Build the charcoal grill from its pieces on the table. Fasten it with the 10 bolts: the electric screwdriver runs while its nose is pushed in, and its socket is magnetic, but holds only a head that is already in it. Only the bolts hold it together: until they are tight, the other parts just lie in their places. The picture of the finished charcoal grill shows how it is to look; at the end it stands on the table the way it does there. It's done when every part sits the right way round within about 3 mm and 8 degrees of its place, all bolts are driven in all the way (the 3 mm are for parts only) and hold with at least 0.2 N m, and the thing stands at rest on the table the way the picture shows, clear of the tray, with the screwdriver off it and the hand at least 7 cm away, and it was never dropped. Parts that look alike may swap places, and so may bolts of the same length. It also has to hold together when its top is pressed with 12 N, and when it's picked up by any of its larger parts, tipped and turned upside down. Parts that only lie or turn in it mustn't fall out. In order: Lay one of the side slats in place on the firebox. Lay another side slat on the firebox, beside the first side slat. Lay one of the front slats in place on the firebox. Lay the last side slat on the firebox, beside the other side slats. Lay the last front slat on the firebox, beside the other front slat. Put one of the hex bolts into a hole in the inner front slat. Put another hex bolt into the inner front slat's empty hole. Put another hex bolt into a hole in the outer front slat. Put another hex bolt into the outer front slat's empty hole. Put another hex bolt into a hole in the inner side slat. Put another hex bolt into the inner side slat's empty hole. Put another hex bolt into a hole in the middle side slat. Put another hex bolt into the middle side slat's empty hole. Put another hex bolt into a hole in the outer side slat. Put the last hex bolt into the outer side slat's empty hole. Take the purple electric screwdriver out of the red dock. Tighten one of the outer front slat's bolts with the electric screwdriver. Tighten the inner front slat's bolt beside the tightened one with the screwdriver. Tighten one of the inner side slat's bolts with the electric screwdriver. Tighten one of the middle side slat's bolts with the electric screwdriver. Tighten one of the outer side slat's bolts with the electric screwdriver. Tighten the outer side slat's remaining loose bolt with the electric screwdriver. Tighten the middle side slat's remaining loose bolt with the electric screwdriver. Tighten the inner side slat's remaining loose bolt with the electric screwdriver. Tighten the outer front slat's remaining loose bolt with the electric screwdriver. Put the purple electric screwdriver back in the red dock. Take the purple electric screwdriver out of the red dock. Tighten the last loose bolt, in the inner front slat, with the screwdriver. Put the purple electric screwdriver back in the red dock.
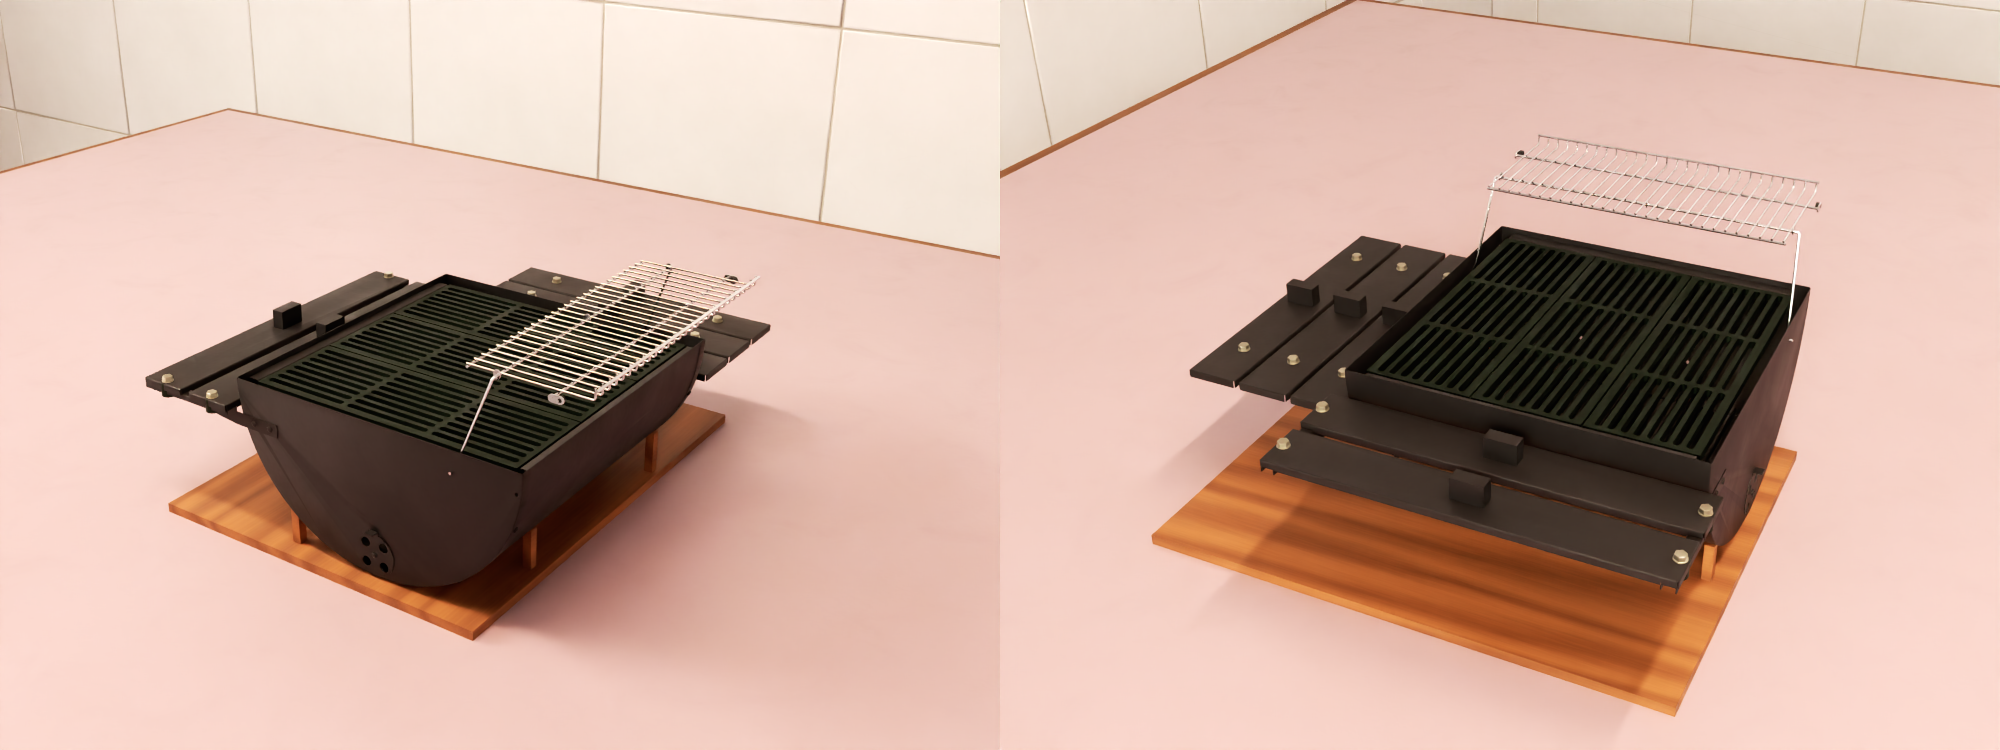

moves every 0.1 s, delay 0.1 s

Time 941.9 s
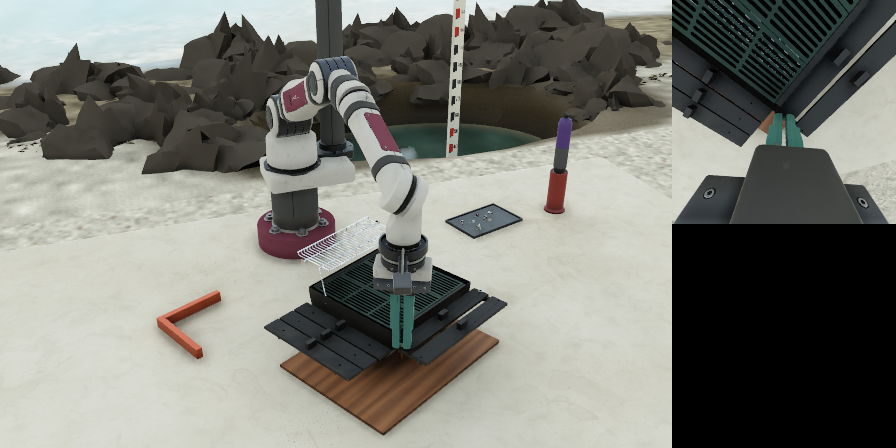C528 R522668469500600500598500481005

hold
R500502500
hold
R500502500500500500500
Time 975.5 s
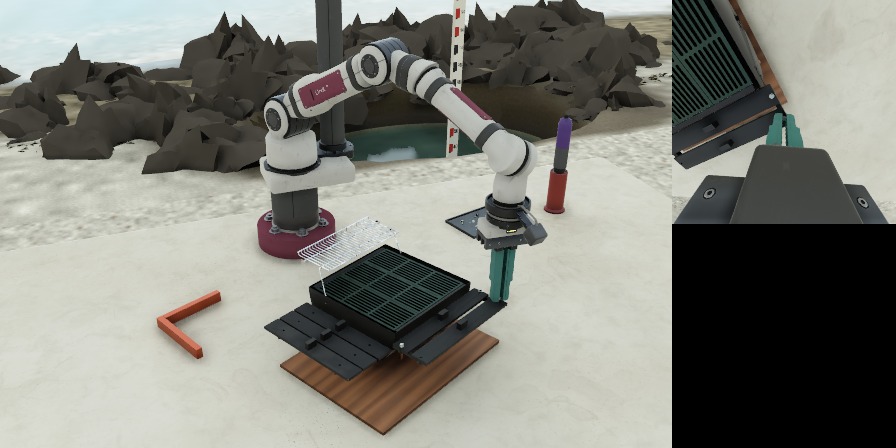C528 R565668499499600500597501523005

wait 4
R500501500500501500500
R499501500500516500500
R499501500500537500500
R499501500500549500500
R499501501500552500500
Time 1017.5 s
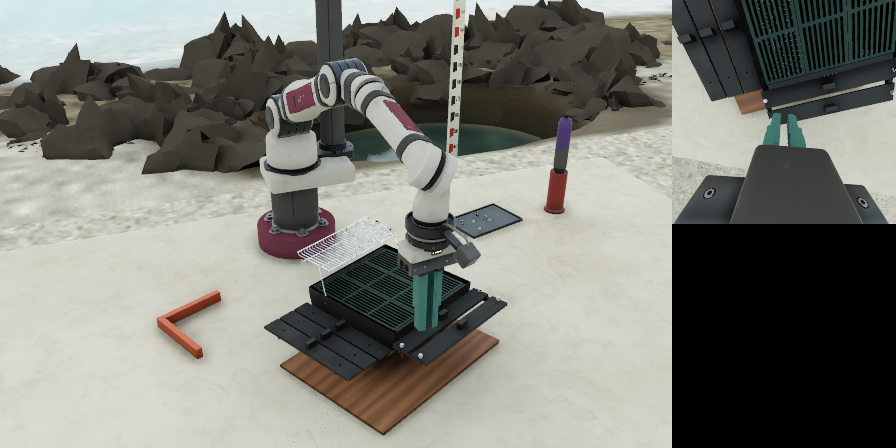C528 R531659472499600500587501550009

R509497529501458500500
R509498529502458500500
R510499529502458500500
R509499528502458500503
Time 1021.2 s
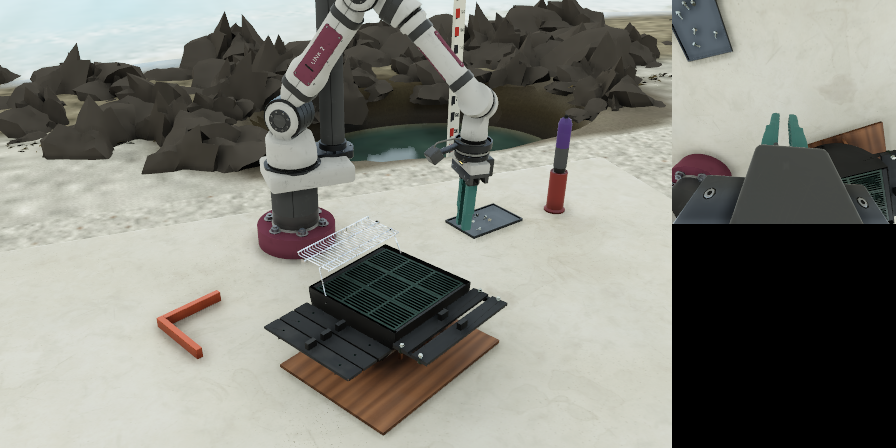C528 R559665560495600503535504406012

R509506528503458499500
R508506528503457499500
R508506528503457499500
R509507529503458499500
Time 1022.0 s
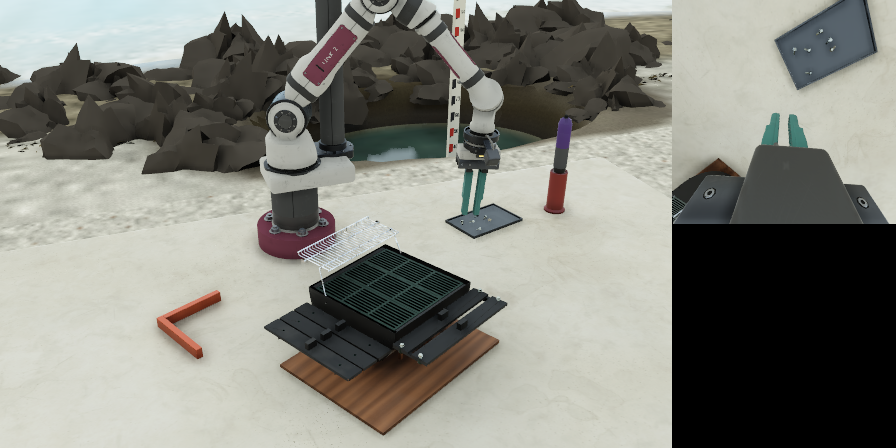C528 R567672585493600502599507509012

R509510529503459499500
R509512528504460499500
R509512527504461499500
R508513525503464499500
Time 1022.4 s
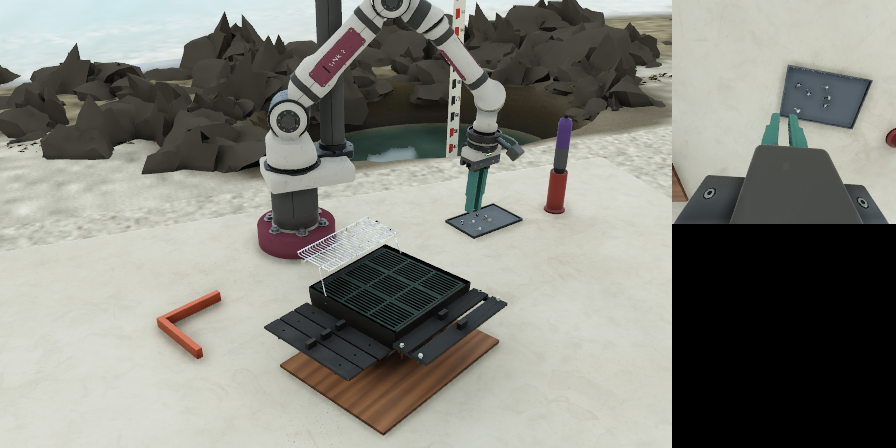C528 R571677598493600502575504566012

R507514522502469499500
R506514518502474499500
R505514514502479499500
R503515509502487499500
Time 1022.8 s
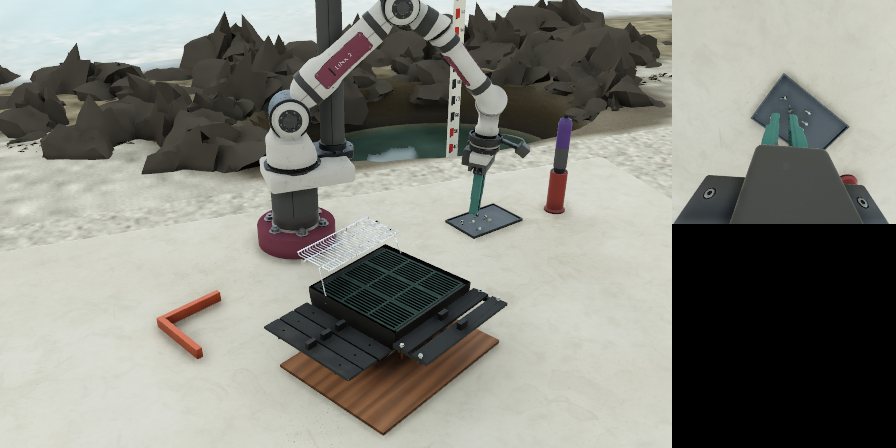C528 R574683607493600501539502592012

R502515504502494499500
R501510501501498500500
R501504499500499500500
hold
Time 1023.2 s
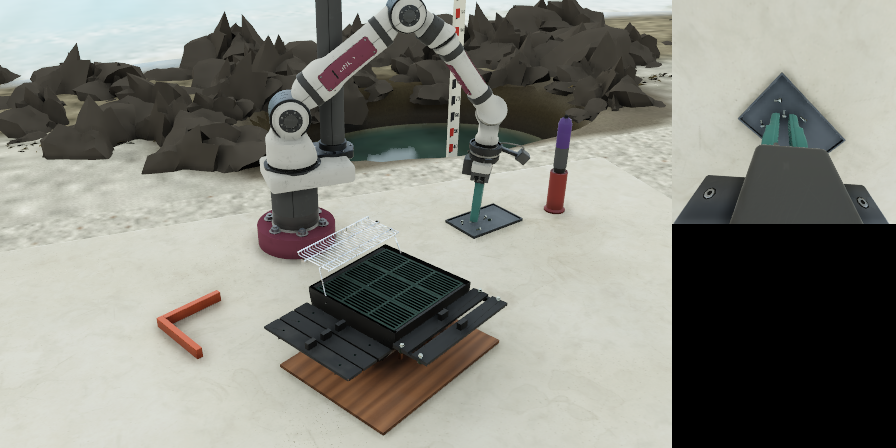C528 R574688609493600501530501595012

R500500500
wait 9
R500502500
R500504500
R500505500
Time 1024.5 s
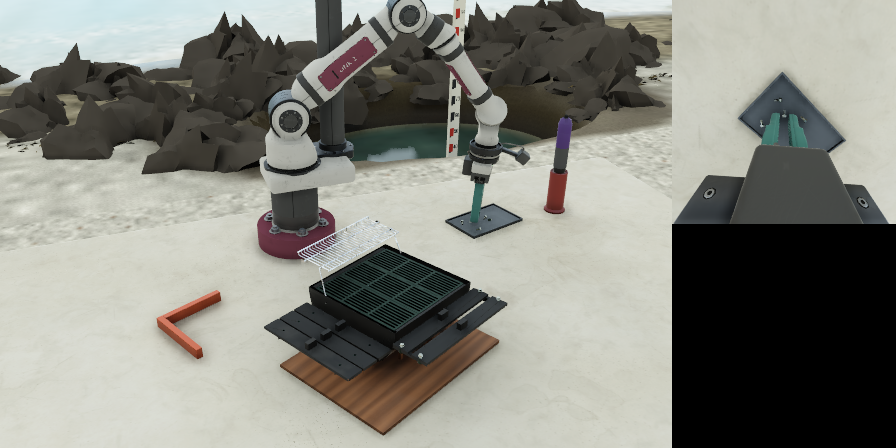C528 R574688608493600501530501596012

R499504500
R499503500
R500502500
hold
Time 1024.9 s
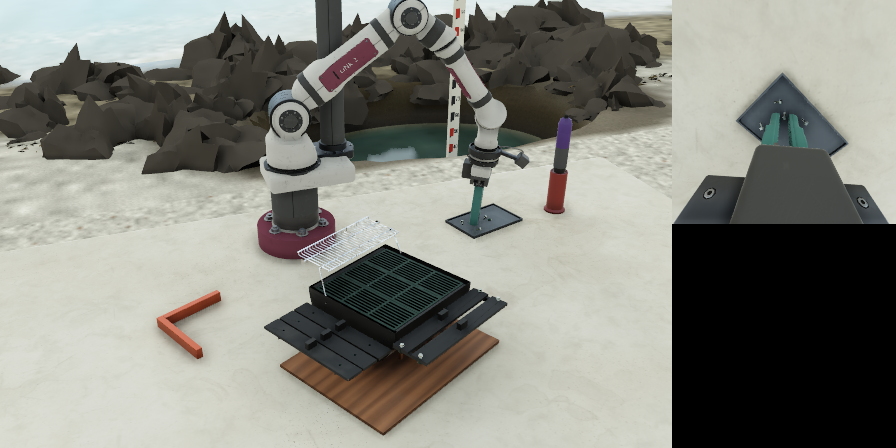C528 R574690608493600501530501596012

hold
R500500500500500500495
hold
R500500500500500500495
R500500500500500500497
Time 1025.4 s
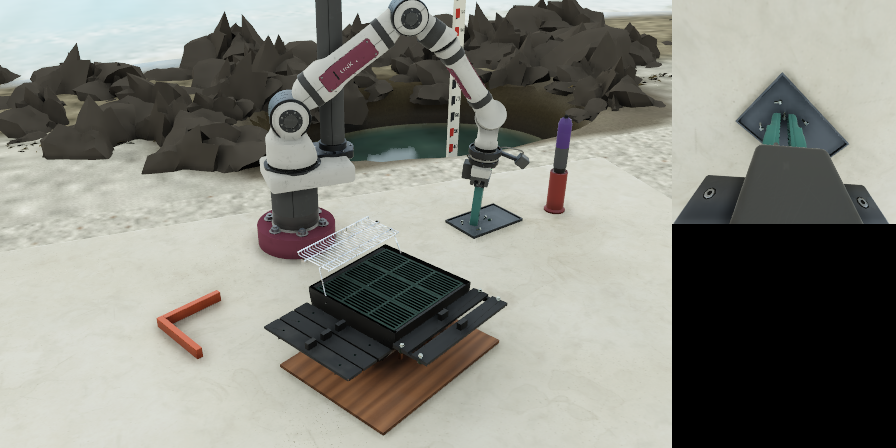C528 R574690608493600501530501596007

hold
hold
hold
hold
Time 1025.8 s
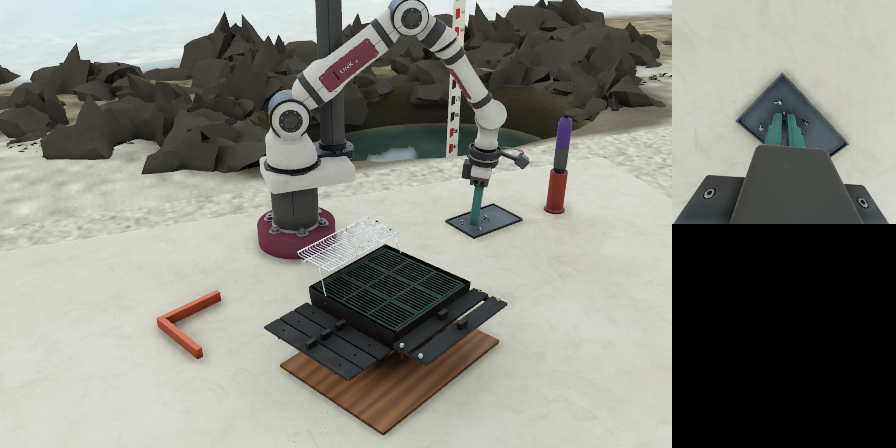C528 R574690608493600501530501596006

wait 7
R500493500500501500500
R500484498499502501500
R496481492496507504500
R492483484491514508500
R489487478486519511500
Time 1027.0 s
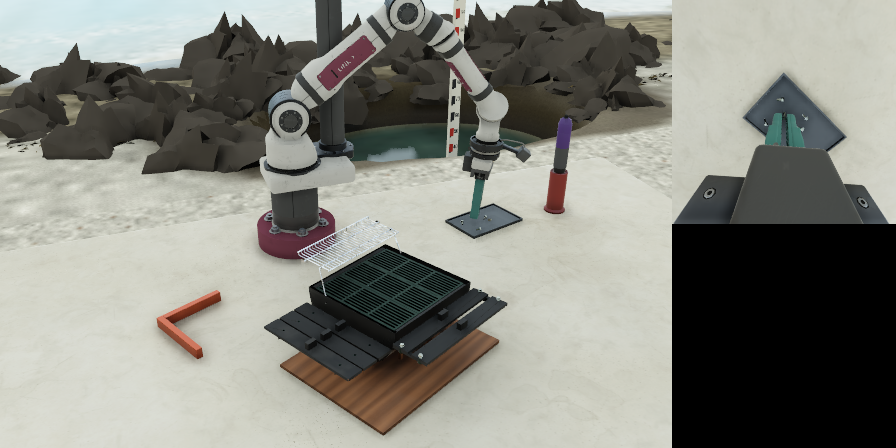C528 R574685607491600499534504594006

R488490474483523511500
R487492472479525510500
R486493472476525508500
R486495472474524505500
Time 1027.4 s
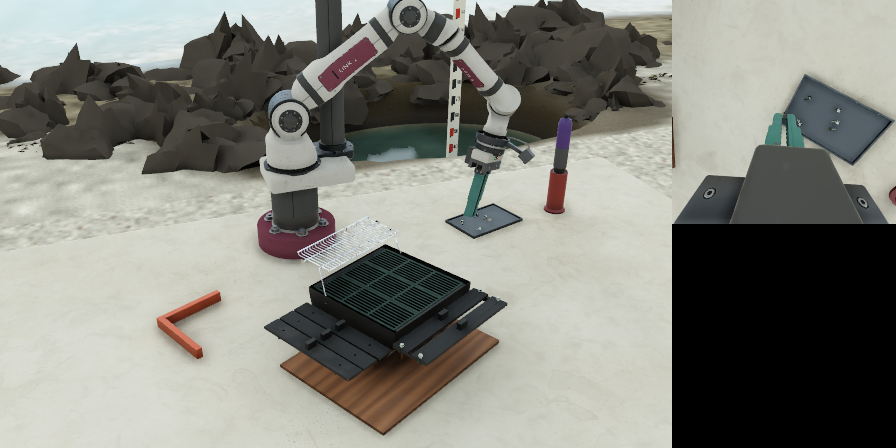C528 R569680596473595482560531574006

R486497473472523503500
R487498473470522500500
R486499474470520497500
R486500474469518494500
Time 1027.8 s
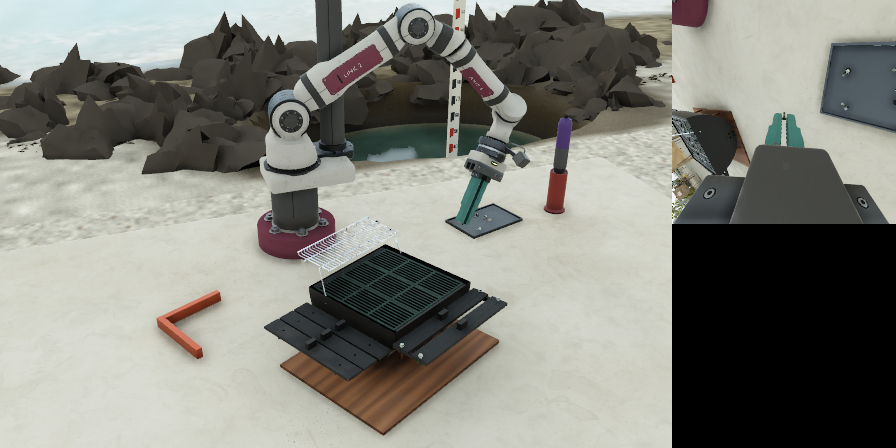C528 R563678584458581459577555531006

R486501474468516492500
R486501475468515489500
R486502476469513487500
R487503477470510485500
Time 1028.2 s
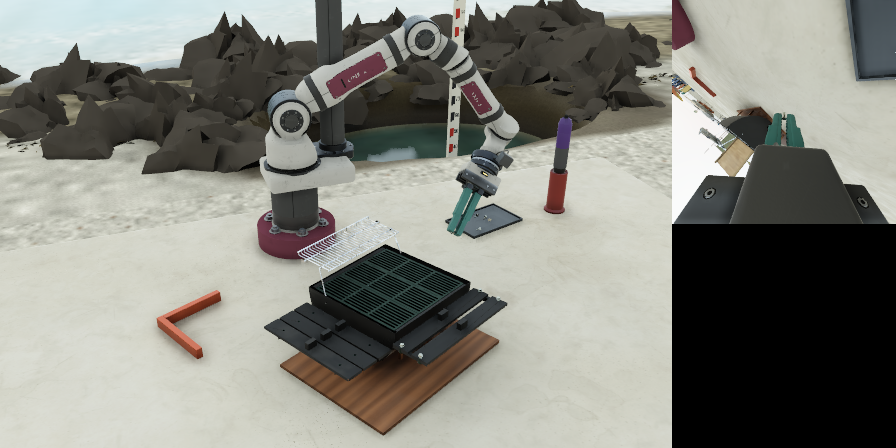C528 R556678573454563437586548485006

R489505479472508484500
R491506481476506485500
R492507484480504486500
R493510487484503488500
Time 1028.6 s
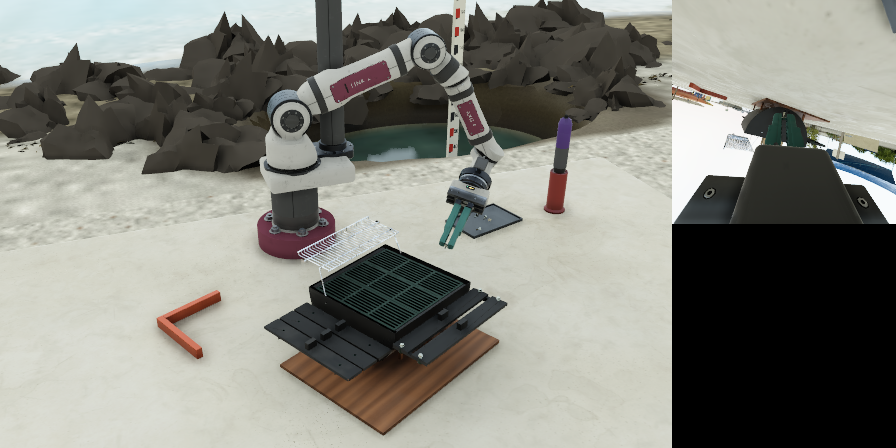C528 R552680564456544421590516459006

R494513490487502490500
R496514494492500494500
R498513498497500497500
R500510500
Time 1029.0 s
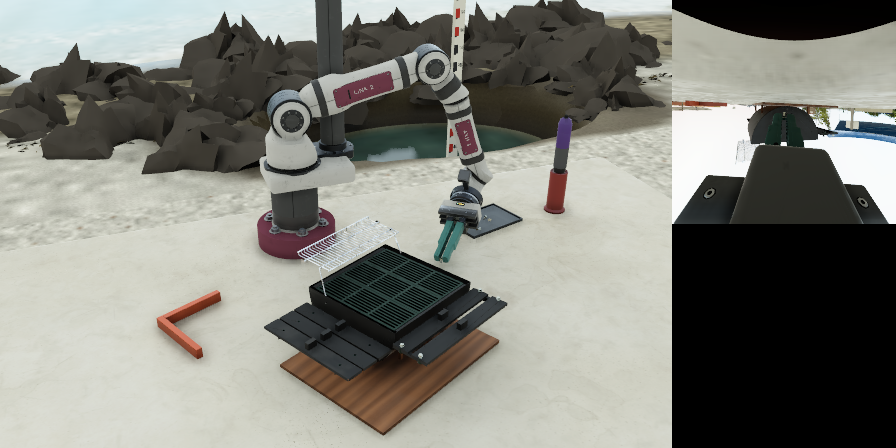C528 R549685559459534415589494455006

R500506500500500500500
R500504500
R501503500
R501502500
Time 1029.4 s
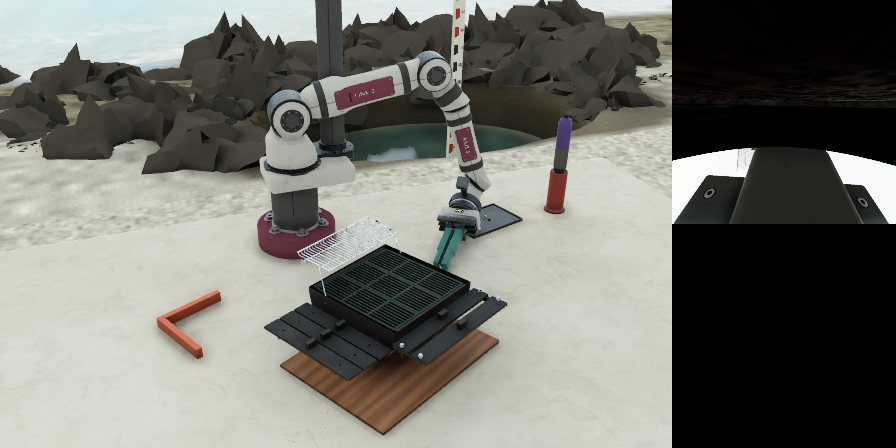C528 R549688559459533415589493455006

hold
hold
hold
R500501500
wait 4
R500501500501500500508
hold
hold
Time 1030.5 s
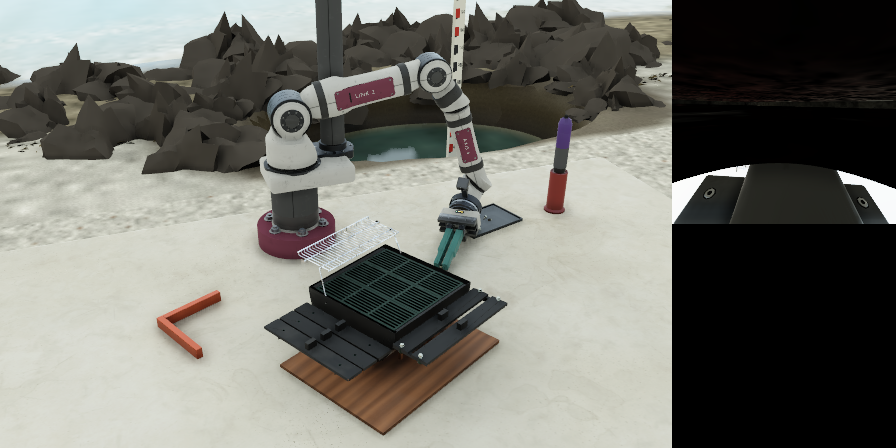C528 R549688559459533415589493455006

hold
R500499500
R501492501499502498500
R501486502499505496500
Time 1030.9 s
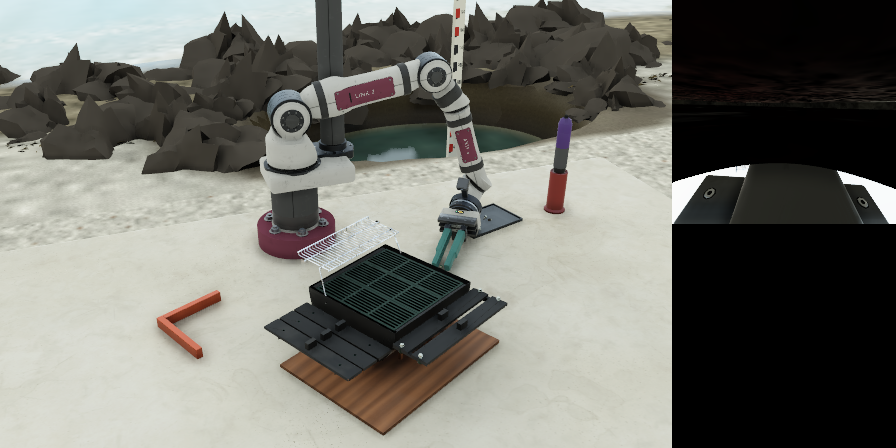C528 R549689559459534415589494455014

R500487501499512491500
R499492500498520486500
R500495500497525482500
R500495501497528480500
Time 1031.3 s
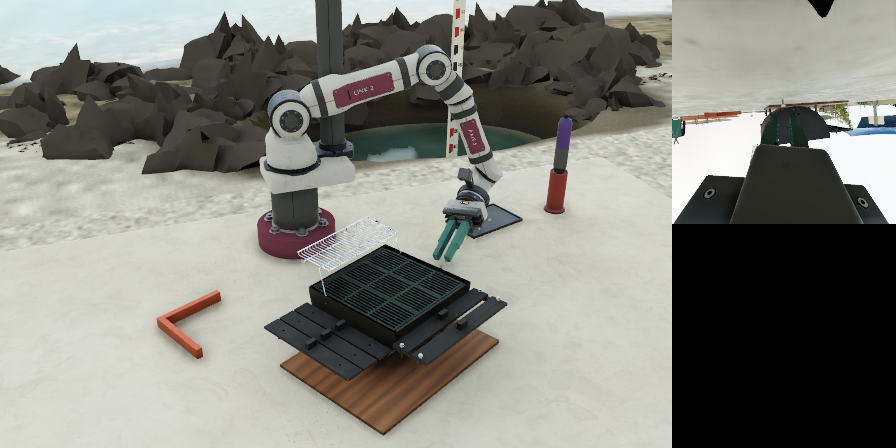C528 R549684560450538423578481440014

R500496501497530478500
R500497500497530478500
R500497500497530478500
R500497500497530478500
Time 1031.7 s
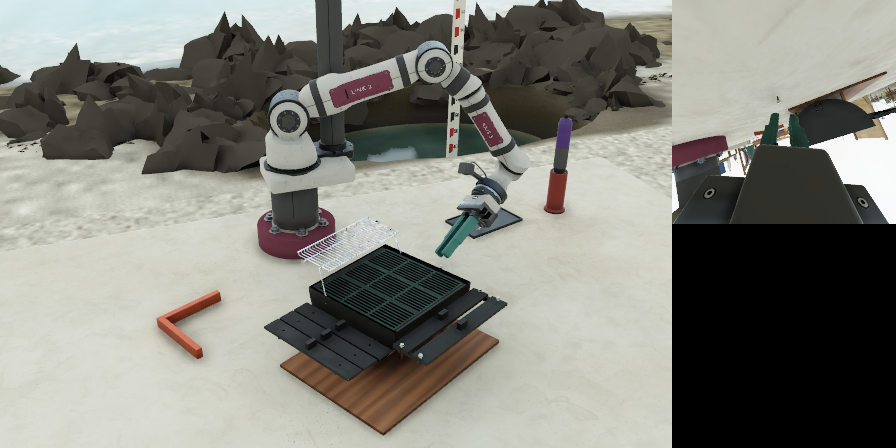C528 R549682560435554447535459416014

R500497500497530478500
R500498500497531478500
R500498500497531478500
R501498500497530478500
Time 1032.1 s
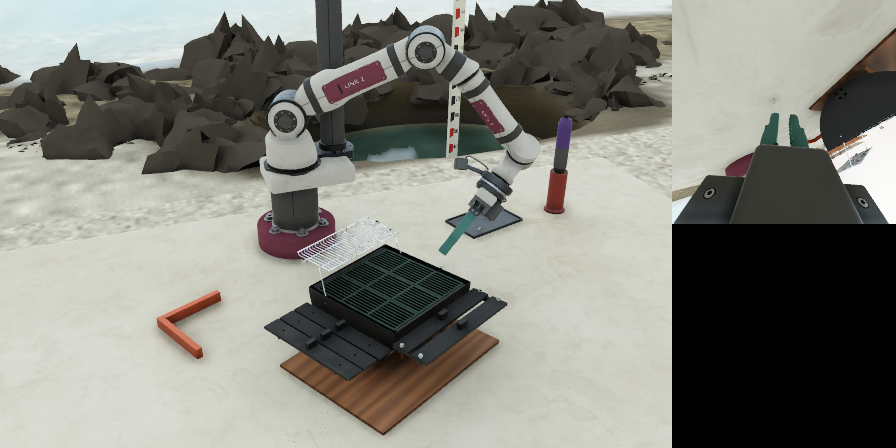C528 R549681560439574473479452415014

R501498500497530478500
R500499500497530478500
R500499500498529479500
R500499500498527480500
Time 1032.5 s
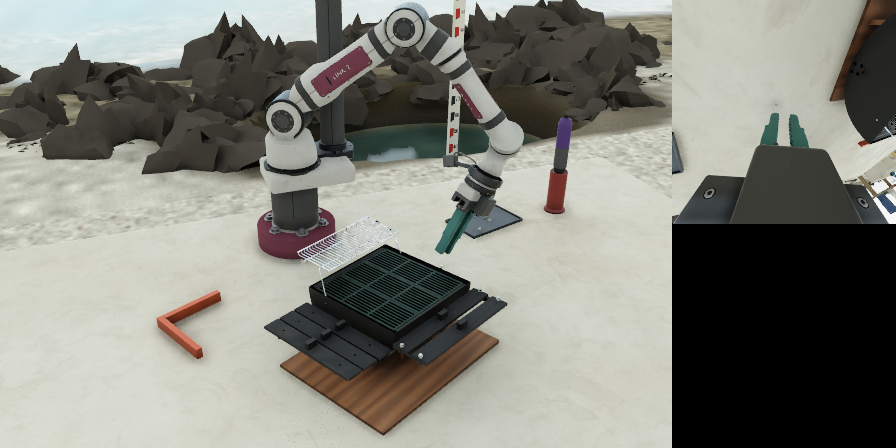C528 R549680560459591493430464439014

R500500500497525482500
R500500500498522484500
R500501500498518486500
R500501499498515489500
